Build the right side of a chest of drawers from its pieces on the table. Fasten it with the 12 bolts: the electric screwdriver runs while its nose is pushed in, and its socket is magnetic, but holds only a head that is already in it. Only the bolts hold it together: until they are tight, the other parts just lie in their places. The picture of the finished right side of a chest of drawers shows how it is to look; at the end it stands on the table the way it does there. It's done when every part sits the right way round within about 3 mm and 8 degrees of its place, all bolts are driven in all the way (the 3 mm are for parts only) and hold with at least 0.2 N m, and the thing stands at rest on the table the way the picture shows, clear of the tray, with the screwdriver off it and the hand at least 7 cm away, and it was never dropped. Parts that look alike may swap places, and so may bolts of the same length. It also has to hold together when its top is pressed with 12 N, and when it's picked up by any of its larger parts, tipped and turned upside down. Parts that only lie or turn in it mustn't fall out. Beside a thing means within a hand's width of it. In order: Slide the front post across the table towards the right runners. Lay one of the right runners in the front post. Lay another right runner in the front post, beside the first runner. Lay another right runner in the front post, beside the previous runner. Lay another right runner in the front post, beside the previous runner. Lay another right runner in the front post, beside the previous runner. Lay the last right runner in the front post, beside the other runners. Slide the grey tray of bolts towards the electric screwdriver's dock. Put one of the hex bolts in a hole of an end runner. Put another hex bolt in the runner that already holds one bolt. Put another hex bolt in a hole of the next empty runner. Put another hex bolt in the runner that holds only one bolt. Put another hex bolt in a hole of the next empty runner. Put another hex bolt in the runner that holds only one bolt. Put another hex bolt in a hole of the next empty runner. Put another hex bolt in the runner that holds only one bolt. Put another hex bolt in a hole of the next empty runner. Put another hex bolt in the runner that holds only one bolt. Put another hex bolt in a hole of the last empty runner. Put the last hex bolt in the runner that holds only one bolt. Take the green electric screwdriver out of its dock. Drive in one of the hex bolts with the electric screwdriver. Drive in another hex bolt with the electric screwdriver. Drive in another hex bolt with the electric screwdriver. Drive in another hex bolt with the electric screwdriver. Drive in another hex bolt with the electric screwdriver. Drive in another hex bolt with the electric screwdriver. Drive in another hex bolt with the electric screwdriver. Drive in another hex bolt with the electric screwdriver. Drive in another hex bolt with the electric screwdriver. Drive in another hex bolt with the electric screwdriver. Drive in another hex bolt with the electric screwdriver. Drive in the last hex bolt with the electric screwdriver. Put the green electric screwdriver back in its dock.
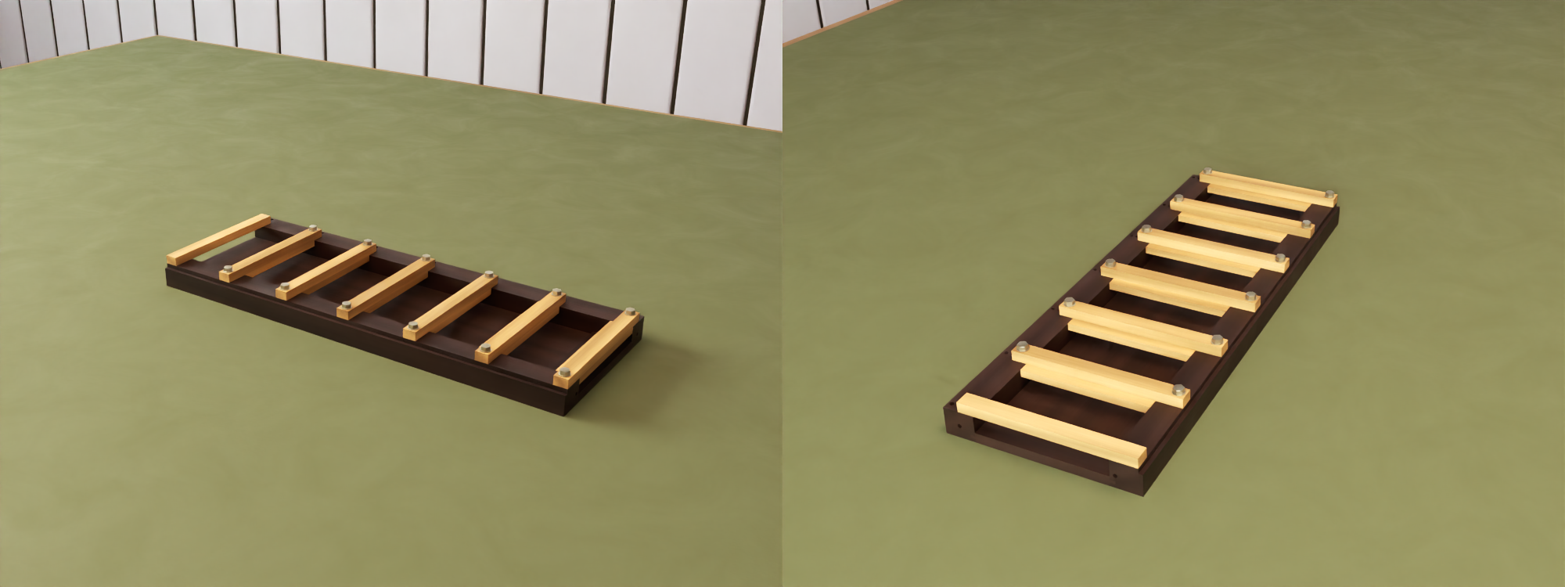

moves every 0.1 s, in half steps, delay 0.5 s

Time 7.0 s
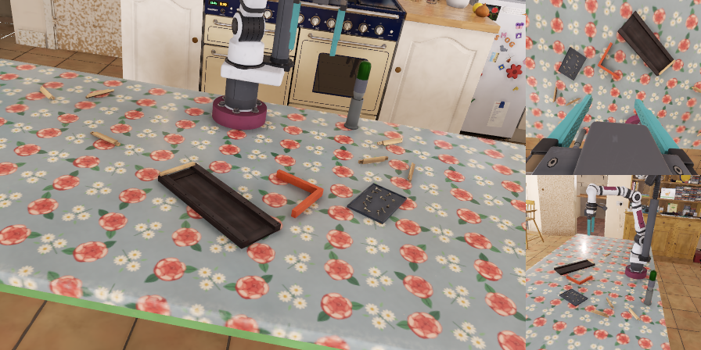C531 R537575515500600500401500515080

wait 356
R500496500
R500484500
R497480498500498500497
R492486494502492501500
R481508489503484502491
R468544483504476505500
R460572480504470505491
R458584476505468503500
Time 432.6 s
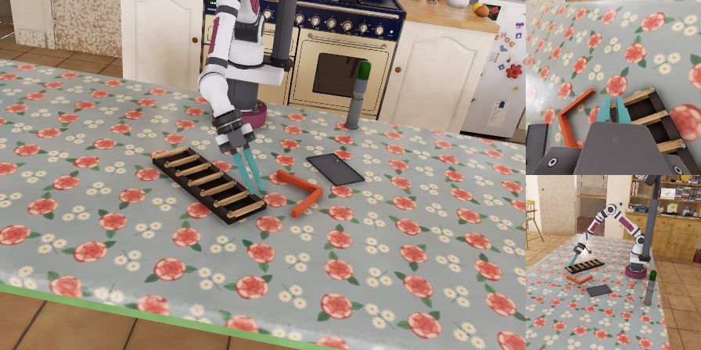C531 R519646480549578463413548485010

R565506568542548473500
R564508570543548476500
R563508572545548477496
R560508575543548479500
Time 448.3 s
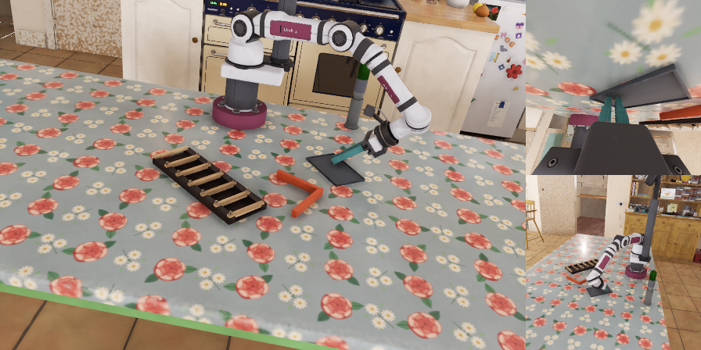C531 R570658544432568527462500407006

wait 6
R498498499
R498488499498500499500
R497476493494506501500
R492470483488514504500
R484472470476526508500
R475482459463538511500
R470492451458544512500
R470496448457548514500
R469496445454550515500
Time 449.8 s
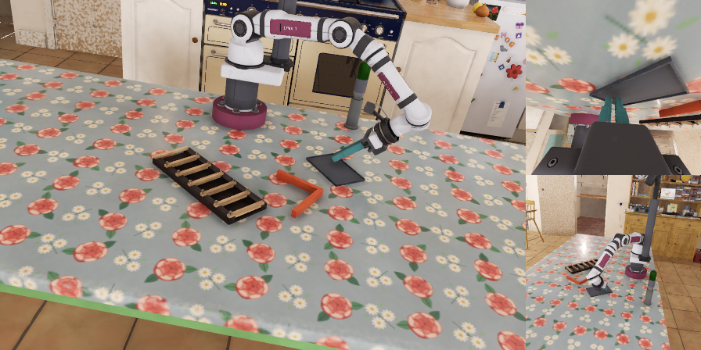C531 R570654543433569527459497409006

R468496447454548515500
R467496446455548513500
R465496448455550513500
R464496449455550513500
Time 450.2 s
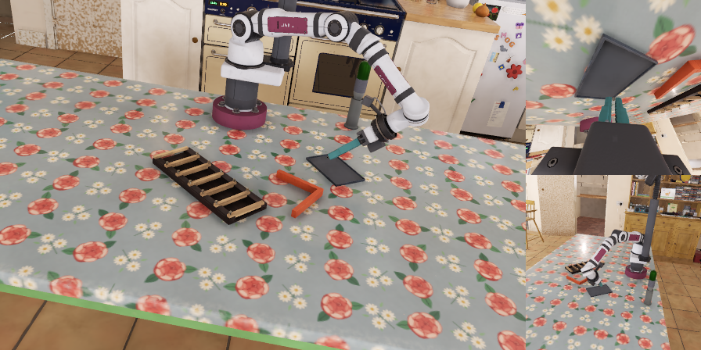C531 R564651533436572527436470429006

R463494448455550513500
R461494447455552513500
R460494449458550512500
R459496450458550512500
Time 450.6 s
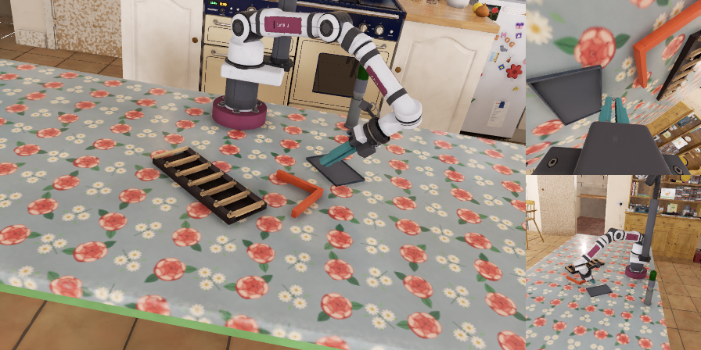C531 R557650522439575526421445473006

R457498449455552513500
R457498449455552513500
R456494451456550511500
R455494452456550511500
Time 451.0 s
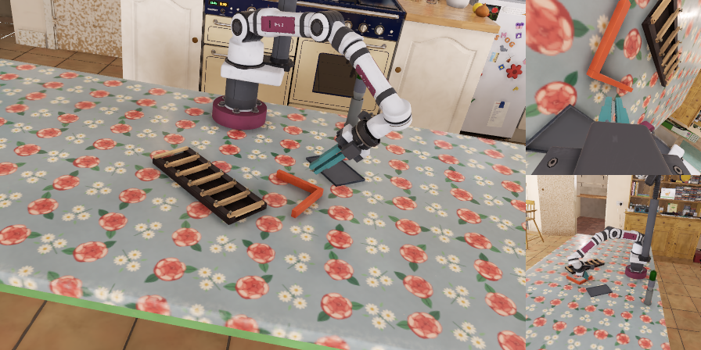C531 R548648510442578524426437525006

R453496451456552511500
R453496451457552510500
R453496451456552508500
R454498457457550510500
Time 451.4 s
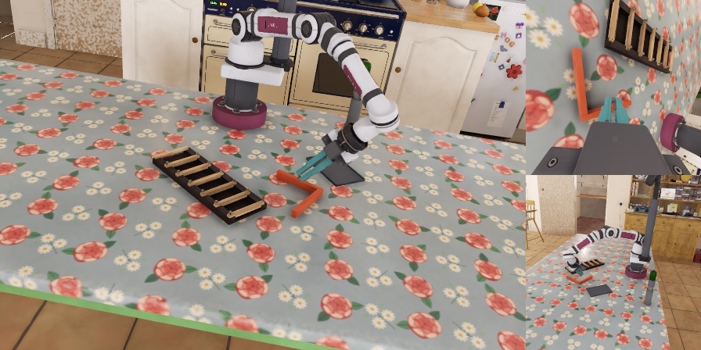C531 R539648499444580521451447569006

R455500460460548509500
R463504465468538507500
R479510478479522505500
R490514490489510502500
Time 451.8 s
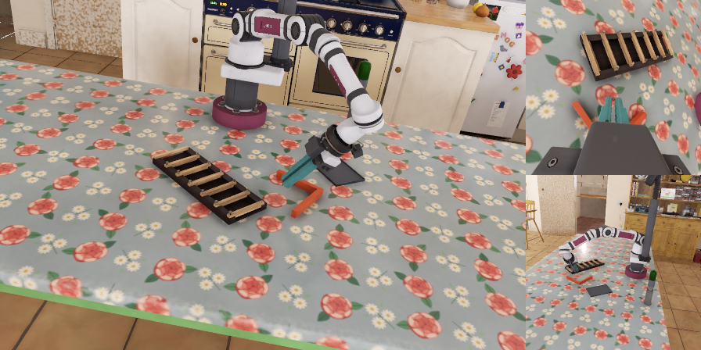C531 R528647489445582517488473596006

R498514496
R501510498
hold
hold
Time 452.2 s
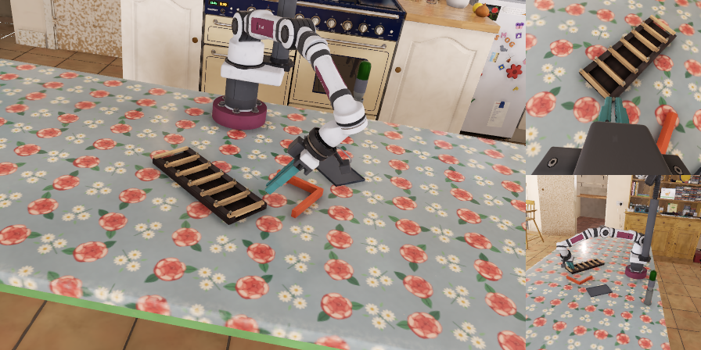C531 R520647481445583513521499598006

hold
hold
hold
hold
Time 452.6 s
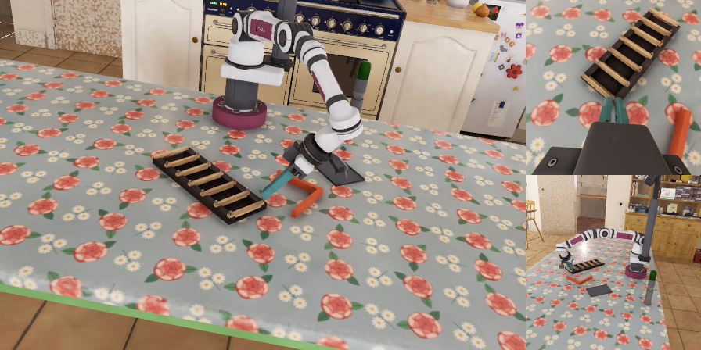C531 R519650480445583511524502597006

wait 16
R499504502
R499508502
R500508500
R502508501
R502506501
R500506500
hold
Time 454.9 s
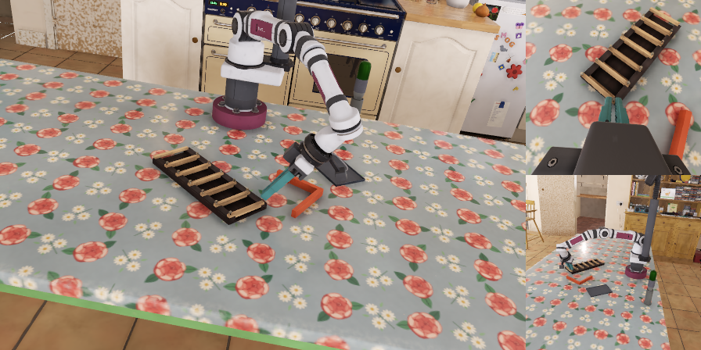C531 R519650480445583511524502597006

R500504500
hold
hold
hold
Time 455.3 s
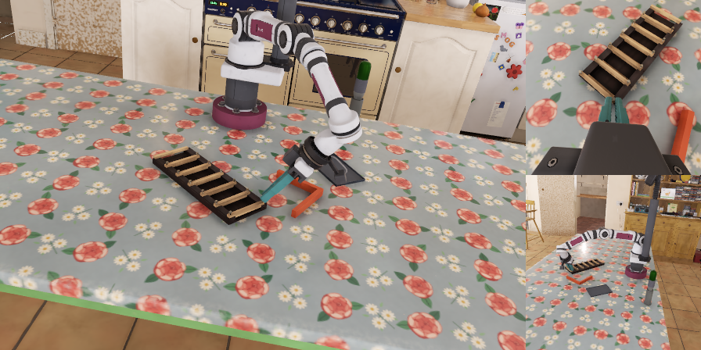C531 R519652480445583511523502597006

hold
hold
hold
hold
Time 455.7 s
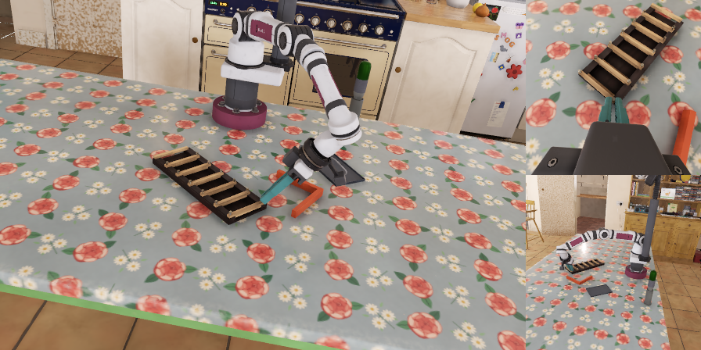C531 R519653480445583511524502597006

R500504500
R500506500
R500504500
R501504498
R500504500
R500502500
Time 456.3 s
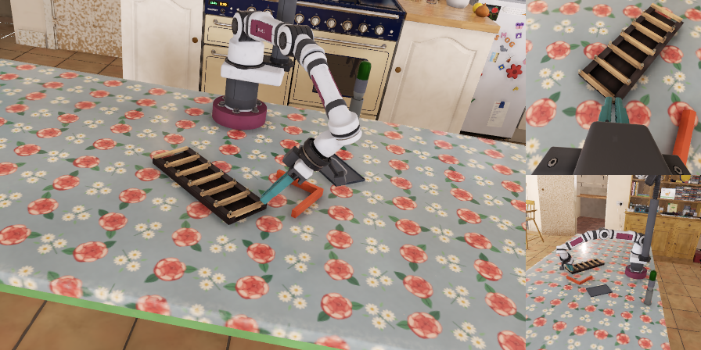C531 R519653480445583511524502597006

R500502500
hold
hold
hold
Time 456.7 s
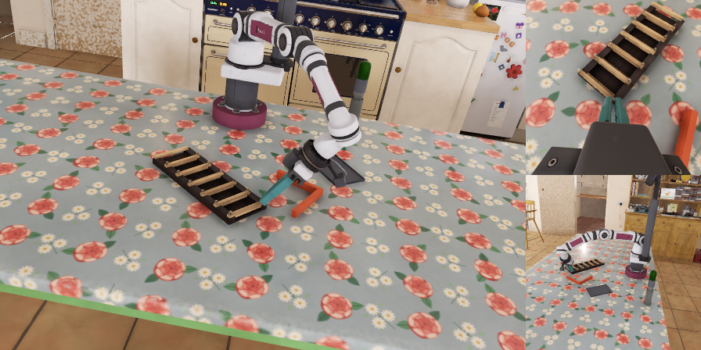C531 R519654480445583511524502597006

hold
hold
hold
hold
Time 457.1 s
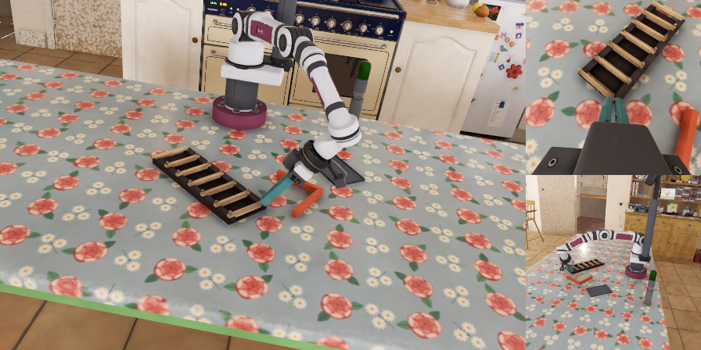C531 R519654480445583511524502597006

hold
hold
hold
hold
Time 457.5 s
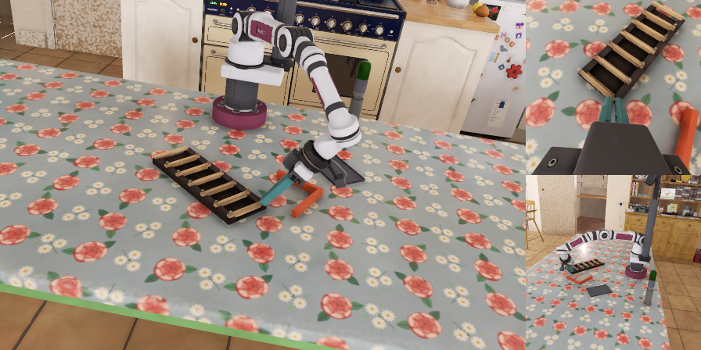C531 R519654480445583511524502597006

hold
hold
hold
hold
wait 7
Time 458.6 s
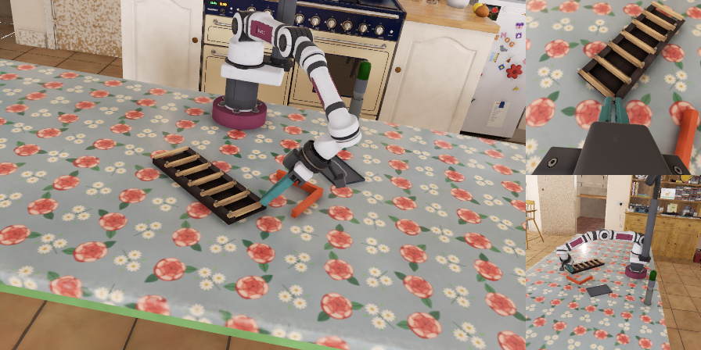C531 R519654480445583511524502597006

hold
hold
hold
R500502500498500499506
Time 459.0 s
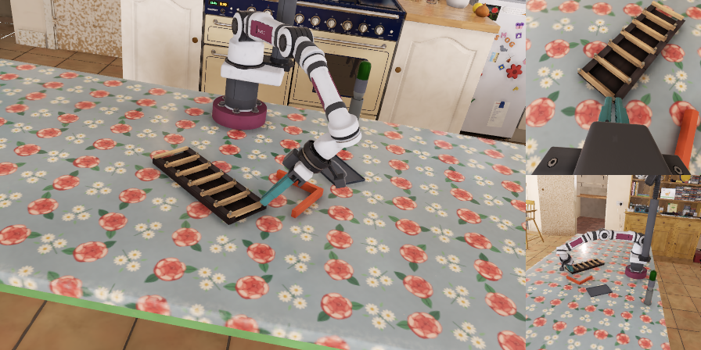C531 R519654480445583511524502597006

hold
R500500500500500500500
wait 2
R500496500
R500488500
R500476500
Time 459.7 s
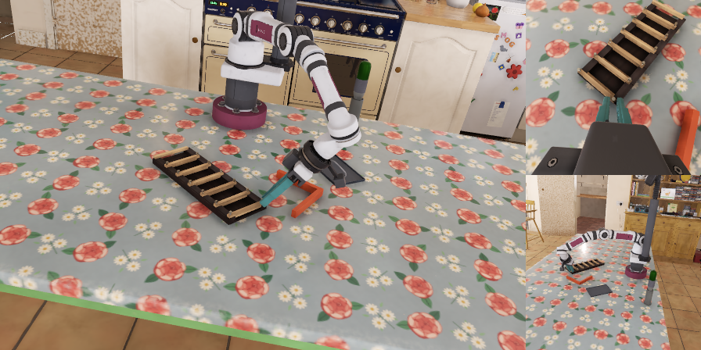C531 R519654480446583511524503597012

R503464499500500500505
R514456505504492498500
R528454512509482497503
R549460524516466494500
